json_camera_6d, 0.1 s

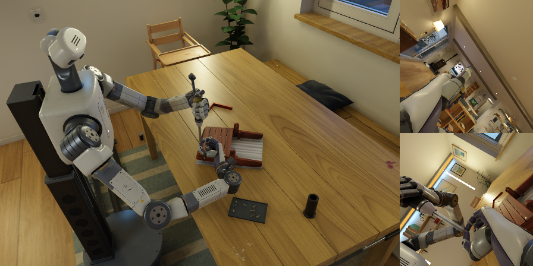R -3 40 1268, -89 -39 22, 44 -64 63, 0, tips 18 40 106, 19 54 107, 7 45 63, -10 43 56, -22 41 50. L -42 -89 1103, -55 35 -76, -82 -7 56, 0, tips 67 -95 79, 22 -50 87, 5 -45 83, -11 -42 79, -29 -46 75. Base. Camera 1037, -7 -77 -63
{"right": {"position": [-0.003, 0.040, 1.268], "rotation": [0.102, -0.659, -0.745, 0.438, -0.643, 0.629], "gripper": 0.000, "thumb": [0.018, 0.040, 0.106], "index": [0.019, 0.054, 0.107], "middle": [0.007, 0.045, 0.063], "ring": [-0.010, 0.043, 0.056], "little": [-0.022, 0.041, 0.050]}, "left": {"position": [-0.042, -0.089, 1.103], "rotation": [-0.146, -0.933, -0.328, -0.823, -0.070, 0.563], "gripper": 0.000, "thumb": [0.067, -0.095, 0.079], "index": [0.022, -0.050, 0.087], "middle": [0.005, -0.045, 0.083], "ring": [-0.011, -0.042, 0.079], "little": [-0.029, -0.046, 0.075]}, "base": [0.000, 0.000, 0.000]}

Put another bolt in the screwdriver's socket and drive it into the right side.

{"right": {"position": [-0.003, 0.040, 1.268], "rotation": [0.101, -0.659, -0.745, 0.438, -0.643, 0.628], "gripper": 0.005, "thumb": [0.018, 0.031, 0.107], "index": [0.018, 0.063, 0.107], "middle": [0.007, 0.044, 0.068], "ring": [-0.010, 0.042, 0.058], "little": [-0.022, 0.041, 0.053]}, "left": {"position": [-0.043, -0.089, 1.103], "rotation": [-0.150, -0.931, -0.333, -0.822, -0.070, 0.565], "gripper": 0.000, "thumb": [0.065, -0.095, 0.080], "index": [0.022, -0.048, 0.083], "middle": [0.005, -0.044, 0.078], "ring": [-0.011, -0.042, 0.076], "little": [-0.029, -0.045, 0.074]}, "base": [0.000, 0.000, 0.000]}
